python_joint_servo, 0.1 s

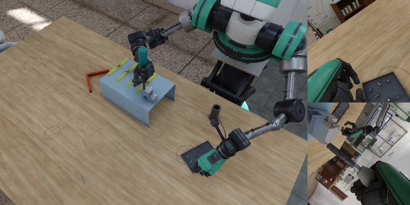R joints 53 43 -12 105 84 -54 -113, 658 -196 299, 98 16 -11, -18 97 -15, 0, tips 16 49 120, 24 46 124, 5 37 119, -10 39 73, -22 37 71. L joints 66 28 -37 74 54 -68 10, 688 145 45, -7 -21 -97, -95 30 0, 3, tips 18 -34 106, 18 -60 108, 6 -44 74, -10 -40 66, -22 -39 59. Torso joints 156. Base. Camera 1146 260 1013, -50 -38 -78, -60 80 -1
right.servo_j([0.928, 0.751, -0.209, 1.839, 1.462, -0.942, -1.978])
right.gripper.move(0.000)
right.move_thumb(0.016, 0.049, 0.120)
right.move_index(0.024, 0.046, 0.124)
right.move_middle(0.005, 0.037, 0.119)
right.move_ring(-0.010, 0.039, 0.073)
right.move_little(-0.022, 0.037, 0.071)
left.servo_j([1.150, 0.481, -0.649, 1.287, 0.943, -1.187, 0.177])
left.gripper.move(0.003)
left.move_thumb(0.018, -0.034, 0.106)
left.move_index(0.018, -0.060, 0.108)
left.move_middle(0.006, -0.044, 0.074)
left.move_ring(-0.010, -0.040, 0.066)
left.move_little(-0.022, -0.039, 0.059)
torso.move(0.156)
base.move(0.000, 0.000, 0.000)

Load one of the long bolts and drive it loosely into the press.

right.servo_j([0.918, 0.748, -0.206, 1.840, 1.463, -0.932, -1.989])
right.move_thumb(0.030, 0.077, 0.103)
right.move_index(0.014, 0.021, 0.109)
right.move_middle(0.004, 0.032, 0.114)
right.move_ring(-0.010, 0.040, 0.066)
right.move_little(-0.021, 0.039, 0.060)
left.servo_j([1.152, 0.479, -0.650, 1.283, 0.944, -1.188, 0.176])
left.gripper.move(0.002)
left.move_thumb(0.018, -0.035, 0.106)
left.move_ring(-0.010, -0.040, 0.065)
left.move_little(-0.021, -0.040, 0.059)
